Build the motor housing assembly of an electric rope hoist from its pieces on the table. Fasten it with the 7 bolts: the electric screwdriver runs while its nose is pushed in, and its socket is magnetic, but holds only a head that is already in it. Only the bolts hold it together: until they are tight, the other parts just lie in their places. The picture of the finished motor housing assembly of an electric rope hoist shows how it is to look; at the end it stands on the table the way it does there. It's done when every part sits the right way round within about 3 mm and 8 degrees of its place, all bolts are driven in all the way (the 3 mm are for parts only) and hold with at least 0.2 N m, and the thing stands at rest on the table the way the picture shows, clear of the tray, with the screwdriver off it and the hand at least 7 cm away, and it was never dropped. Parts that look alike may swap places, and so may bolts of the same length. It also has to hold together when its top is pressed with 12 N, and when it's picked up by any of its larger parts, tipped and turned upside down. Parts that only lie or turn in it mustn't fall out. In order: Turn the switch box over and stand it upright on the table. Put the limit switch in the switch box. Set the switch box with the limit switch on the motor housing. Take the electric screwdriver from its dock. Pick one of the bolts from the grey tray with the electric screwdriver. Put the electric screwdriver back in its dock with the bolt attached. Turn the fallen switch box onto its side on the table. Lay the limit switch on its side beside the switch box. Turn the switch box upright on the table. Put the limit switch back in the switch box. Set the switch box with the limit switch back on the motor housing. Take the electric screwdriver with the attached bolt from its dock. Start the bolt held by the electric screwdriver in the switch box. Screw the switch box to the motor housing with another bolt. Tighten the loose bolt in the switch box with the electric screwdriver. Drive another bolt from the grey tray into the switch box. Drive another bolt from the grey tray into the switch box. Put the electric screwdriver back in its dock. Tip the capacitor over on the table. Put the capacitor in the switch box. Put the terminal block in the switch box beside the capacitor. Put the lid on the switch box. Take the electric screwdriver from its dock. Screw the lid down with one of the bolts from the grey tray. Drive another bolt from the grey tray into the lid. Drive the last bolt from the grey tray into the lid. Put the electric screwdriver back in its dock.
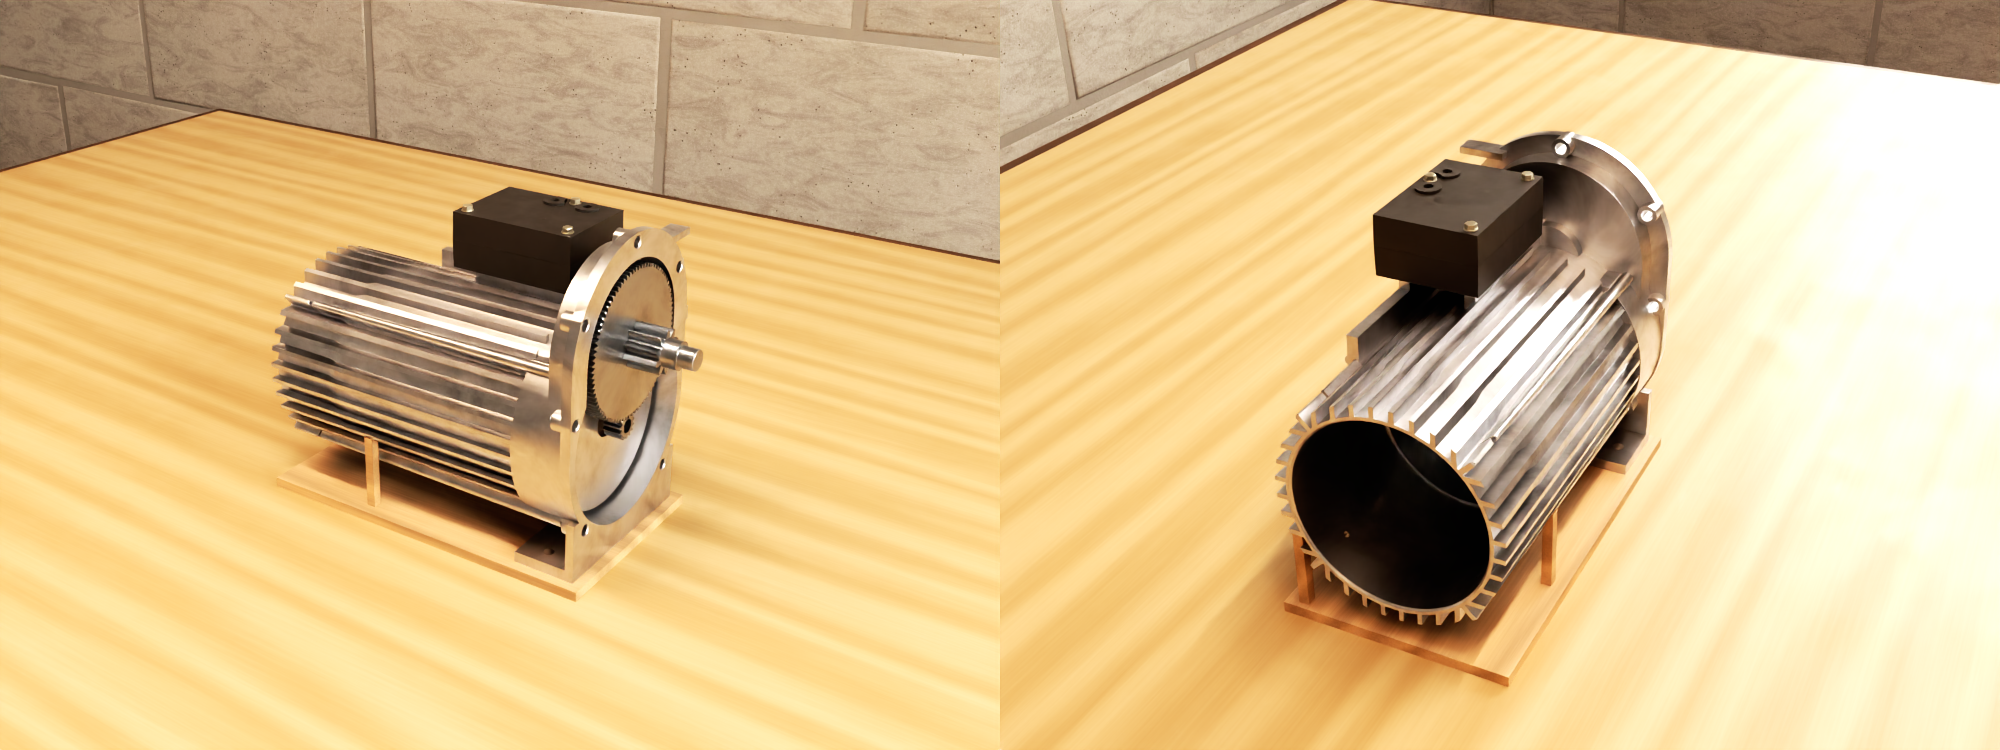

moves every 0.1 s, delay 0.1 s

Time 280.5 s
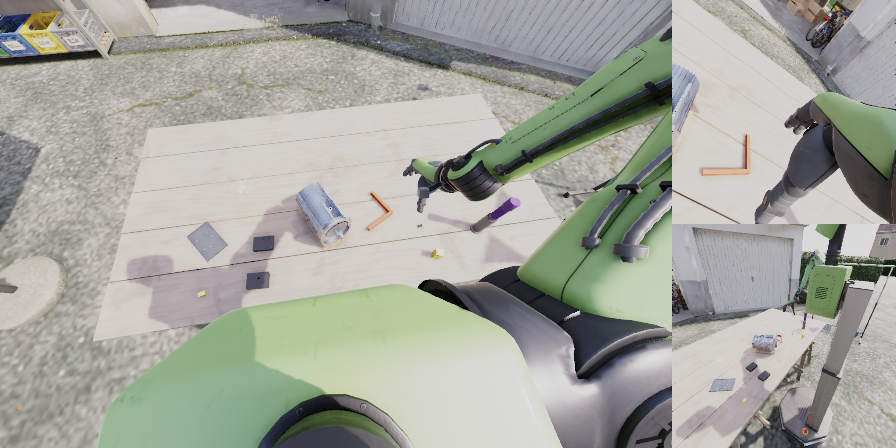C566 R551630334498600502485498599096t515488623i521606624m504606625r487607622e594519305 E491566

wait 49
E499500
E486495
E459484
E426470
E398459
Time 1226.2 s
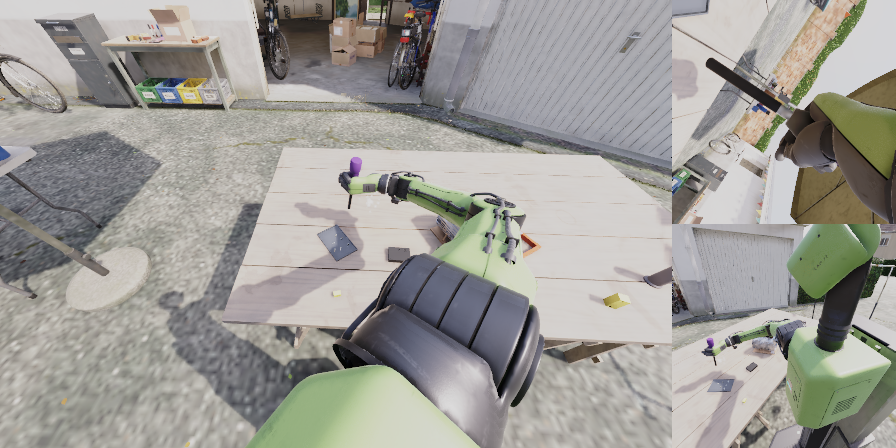C550 R506627409445507583417506444000t511560618i520549619m506544575r491536566e577588321 E452550

R479529473499504498500
R479528470499504498500
R479526469498504498500
R484519473498504498500
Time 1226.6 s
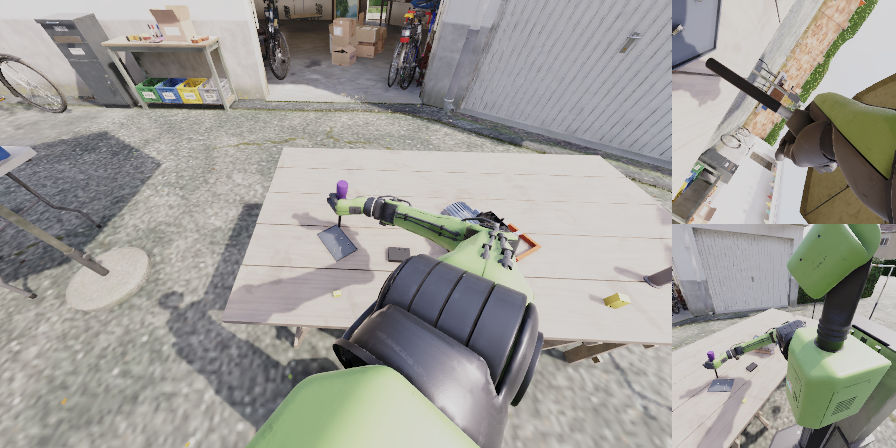C550 R496640398451509587413507451000t511560618i520549619m505544575r491536566e576599313 E452550

R489513480498503498500
R495505489
R499501496
hold
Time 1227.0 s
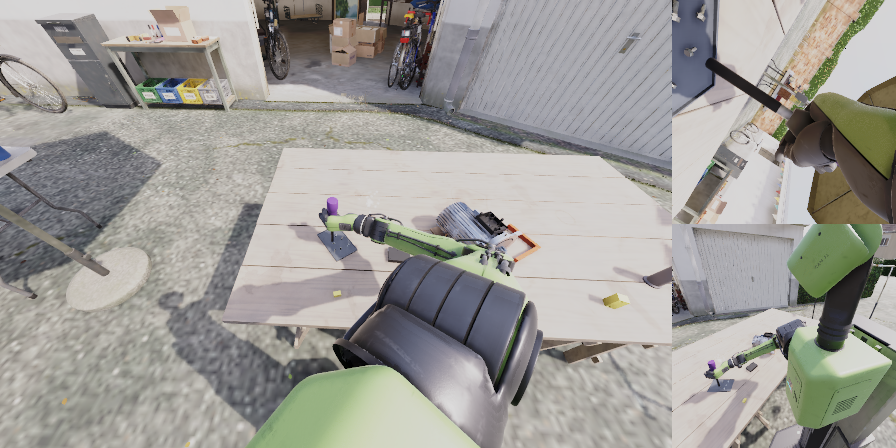C550 R491648389456511589411508455000t511560618i520549619m505544575r491536566e576605307 E452550

hold
hold
R499498499
R500497500
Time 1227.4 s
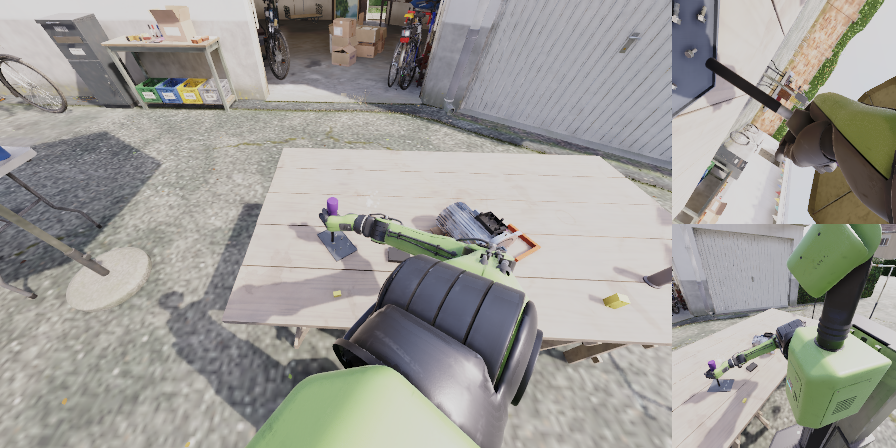C550 R491647389456511589411508455000t511560618i520549619m505544575r491536566e576605307 E452550

R500497500
hold
hold
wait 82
R500500501499501499500
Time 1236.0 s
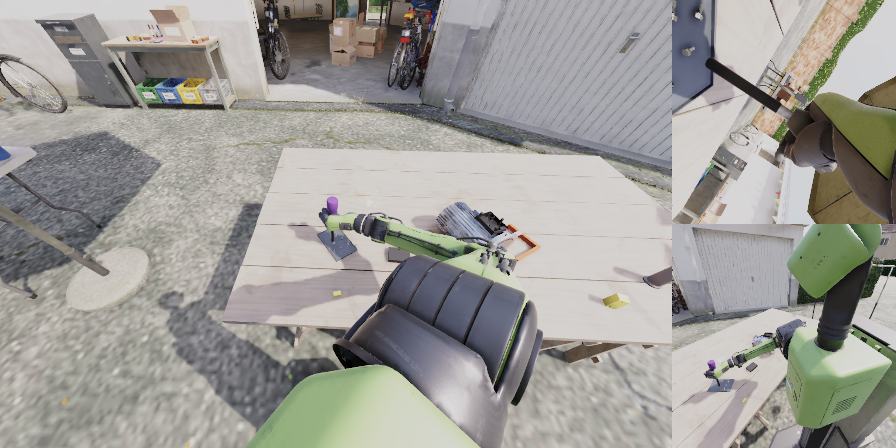C550 R491647389455512589411508454000t511560618i520549619m505544575r491536566e576605307 E452550

R502504506499505499500
R502507511499507499500
R501504508499505499500
R501501502
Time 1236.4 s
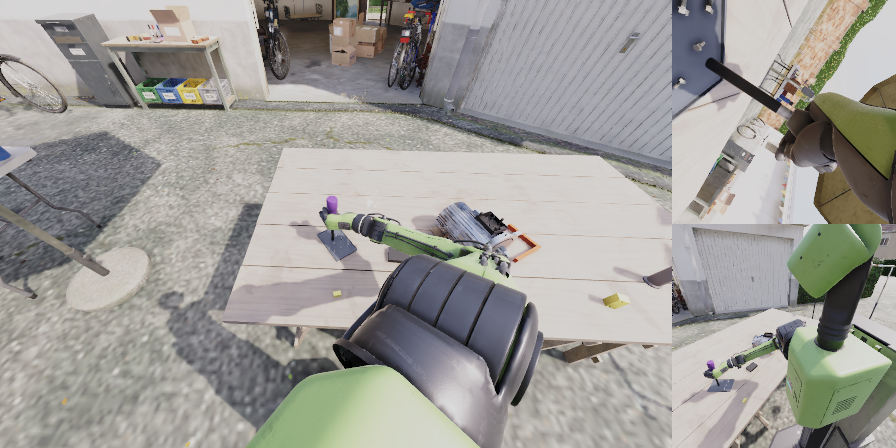C550 R492649392462513591409509460000t511560618i520549619m505544575r491536566e574607307 E452550

hold
hold
hold
hold
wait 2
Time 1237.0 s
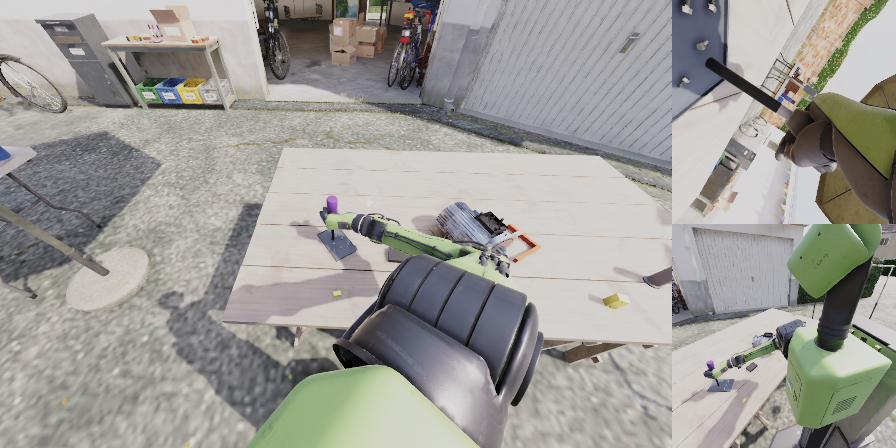C550 R492649393462513592408509461000t511560618i520549619m505544575r491536566e574607307 E452550

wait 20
R501499498500499500500
R502500497
R503503498
R502505499500501500500
hold
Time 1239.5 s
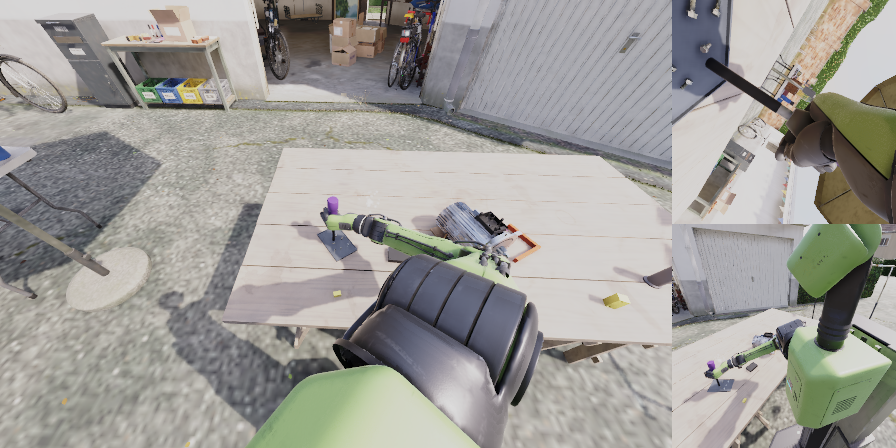C550 R493650392461513591409509460000t511560618i520549619m505544575r491536566e574607307 E452550

hold
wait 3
R500500499
hold
hold
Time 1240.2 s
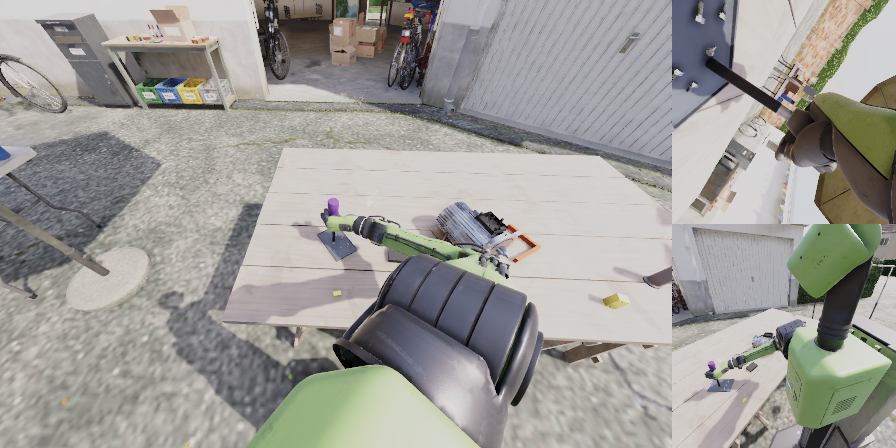C550 R493651392462512592408509461000t511560618i520549619m505544575r491536566e573608306 E452550

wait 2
R500499500499500500500
hold
R500500499
R500500497
R501500496499499500500
R502499496499498500500
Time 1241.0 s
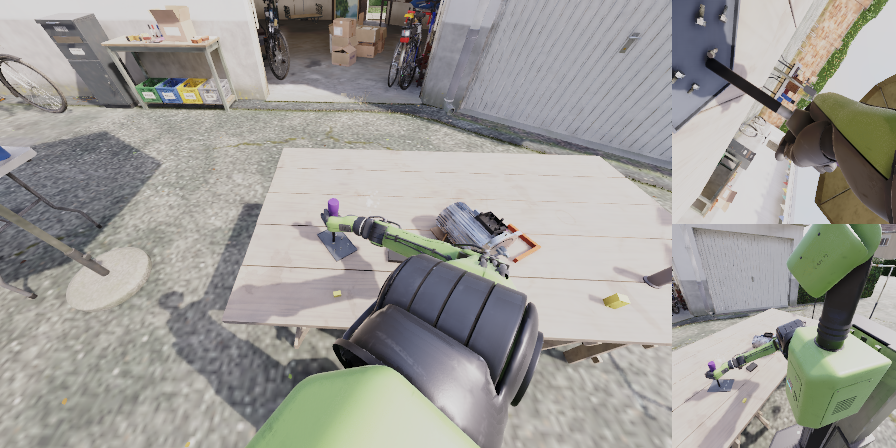C550 R493652392462512592408509461000t511560618i520549619m505544575r491536566e573608306 E452550

R503499496
R502499496500498500500
R502498495500498500500
R502499495499498500500
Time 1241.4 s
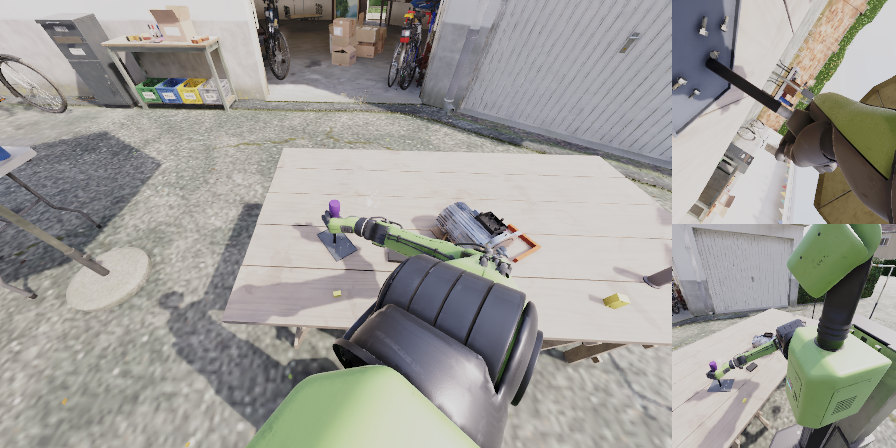C550 R494652390459512591410508458000t511560618i520549619m505544575r491536566e575607306 E452550

R501499496
hold
hold
R500499500
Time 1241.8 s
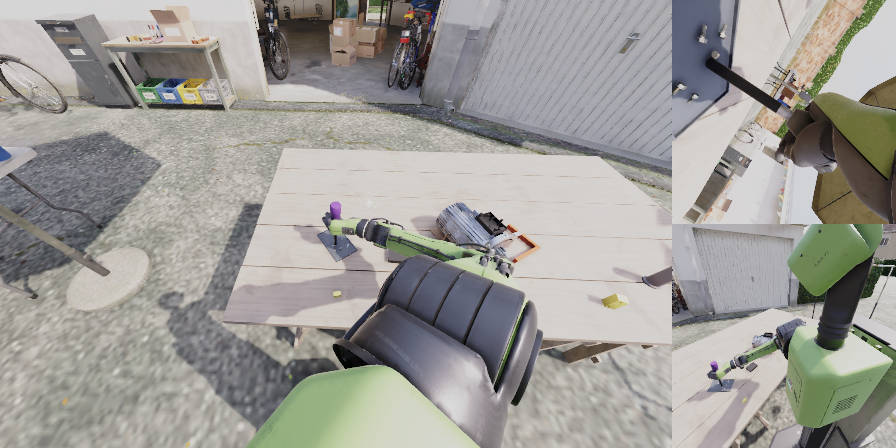C550 R494652389458513590410508457000t511560618i520549619m505544575r491536566e575607305 E452550

R500498501
R500495501500499499500
R497493498500498499500
R492494493
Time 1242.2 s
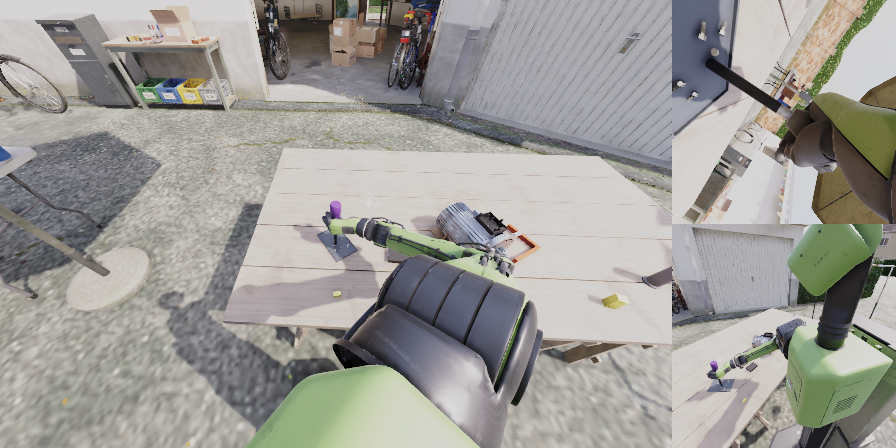C550 R494651389457512590410509456000t511560618i520549619m505544575r491536566e576606306 E452550

R490496491
R494498494
R498499498
hold
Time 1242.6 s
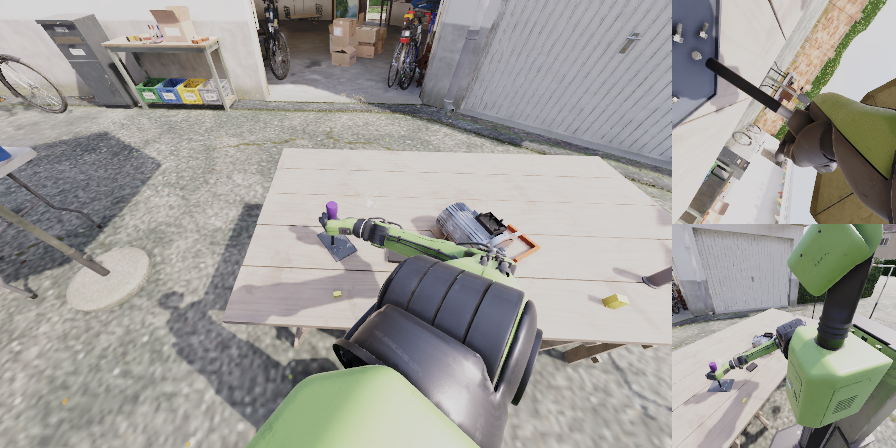C550 R491650387457512589411509455000t511560618i520549619m505544575r491536566e576606305 E452550

hold
hold
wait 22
R500499499
R501499494499497500500
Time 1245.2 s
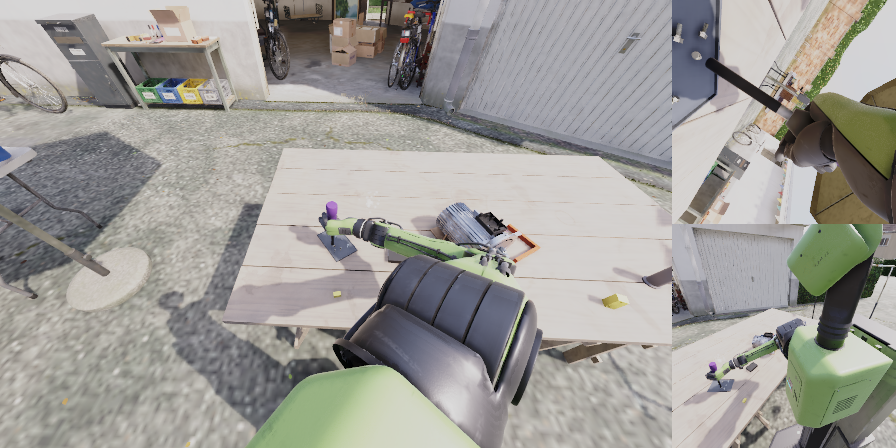C550 R491650387457512589411509455000t511560618i520549619m505544575r491536566e576606305 E452550

R502499488499495500500
R502499491499496500500
R501499496
hold
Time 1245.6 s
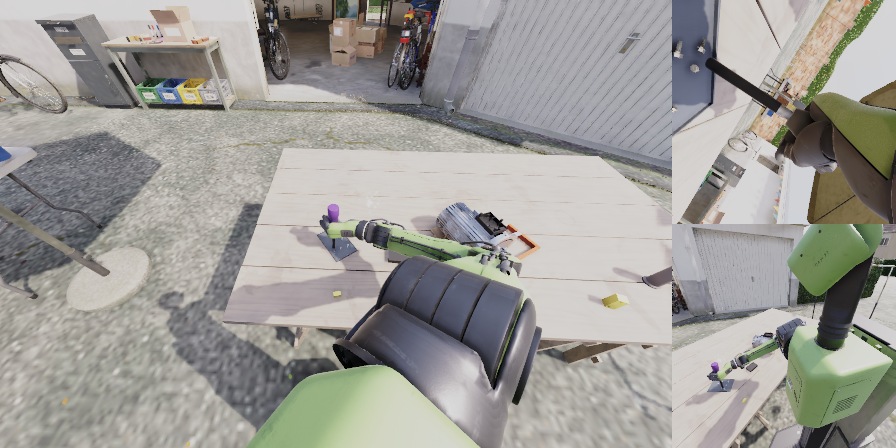C550 R492650383452513587413508451000t511560618i520549619m505544575r491536566e578605305 E452550

hold
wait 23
R500499500
R502500505
R504500509499502499500
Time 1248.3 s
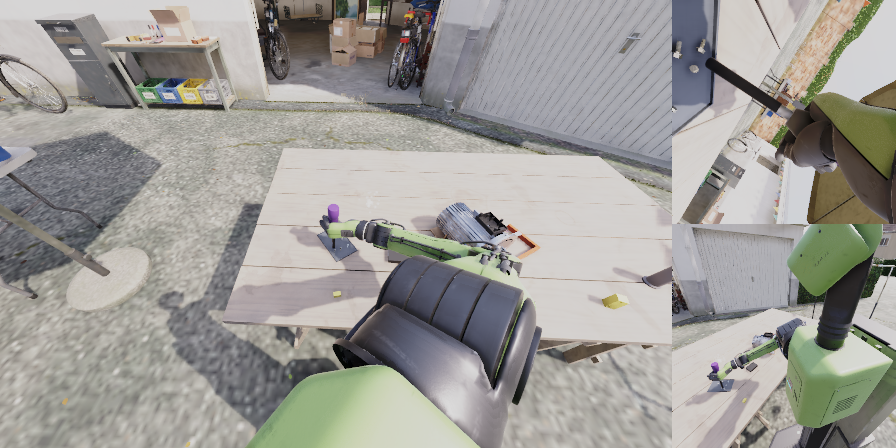C550 R492650383452513587413508451000t511560618i520549619m505544575r491536566e578605305 E452550

R503501508
R501501502500502500500
hold
hold
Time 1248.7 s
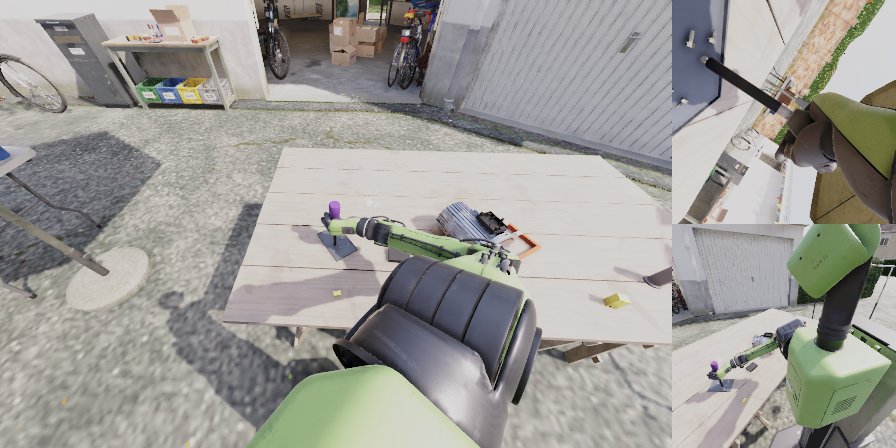C550 R493650386454513588412509453000t511560618i520549619m505544575r491536566e577605306 E452550

hold
hold
hold
R500499500
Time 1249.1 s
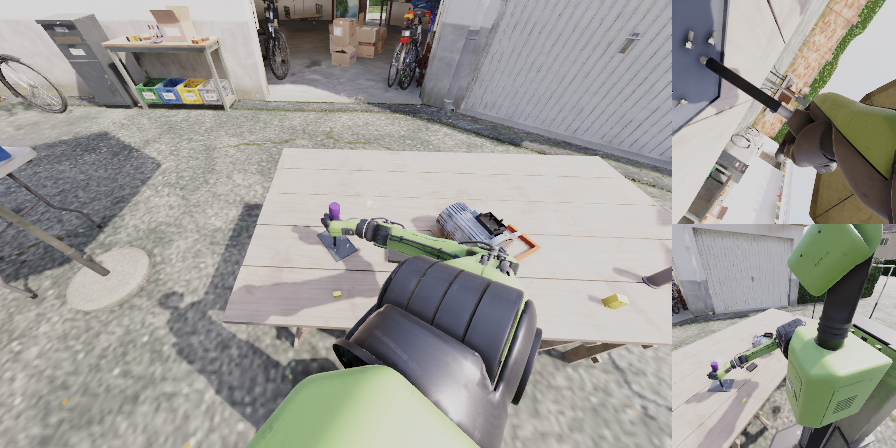C550 R493651386455513588412509453000t511560618i520549619m505544575r491536566e577605305 E452550

hold
R501499500
hold
R500499500
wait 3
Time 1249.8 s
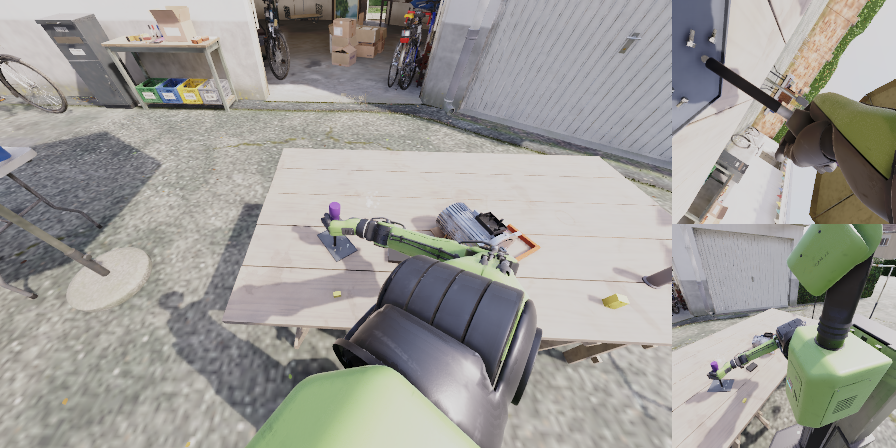C550 R493651386455513588412509454000t511560618i520549619m505544575r491536566e577605306 E452550

hold
hold
R500498499499499500500
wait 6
R500501500
R500502500500501499500
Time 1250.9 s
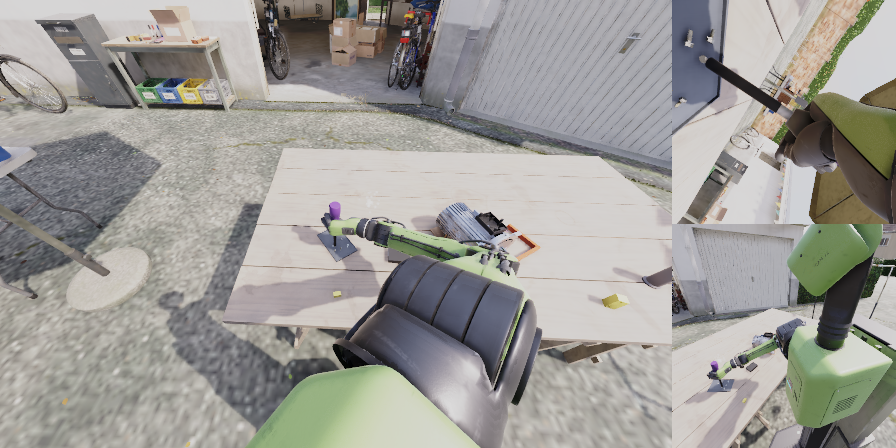C550 R493650386454513588412508453000t511560618i520549619m505544575r491536566e577605306 E452550

R500502500
R500501499500501500500
hold
R500500499499501500500
